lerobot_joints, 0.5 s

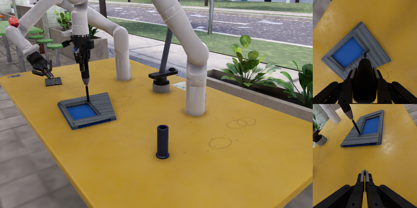R joints -27 58 -12 73 -23 86 113, 517 -337 107, -31 67 -67, 93 7 -36, 2. L joints 42 35 -7 77 5 68 -2, 427 -57 208, 1 0 -100, -74 -67 0, 37. Camera 914 1144 536, -56 -73 -39, -79 61 0
{"right_j1.pos": -27.0, "right_j2.pos": 57.8, "right_j3.pos": -11.7, "right_j4.pos": 72.6, "right_j5.pos": -23.3, "right_j6.pos": 86.0, "right_j7.pos": 113.0, "right_grip.pos": 2, "left_j1.pos": 42.4, "left_j2.pos": 35.1, "left_j3.pos": -7.1, "left_j4.pos": 76.6, "left_j5.pos": 4.7, "left_j6.pos": 68.3, "left_j7.pos": -2.0, "left_grip.pos": 43}

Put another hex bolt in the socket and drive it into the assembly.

{"right_j1.pos": -27.0, "right_j2.pos": 57.8, "right_j3.pos": -11.7, "right_j4.pos": 72.6, "right_j5.pos": -23.3, "right_j6.pos": 86.0, "right_j7.pos": 113.0, "right_grip.pos": 0, "left_j1.pos": 42.5, "left_j2.pos": 35.0, "left_j3.pos": -7.1, "left_j4.pos": 76.2, "left_j5.pos": 4.7, "left_j6.pos": 69.2, "left_j7.pos": -2.0, "left_grip.pos": 0}
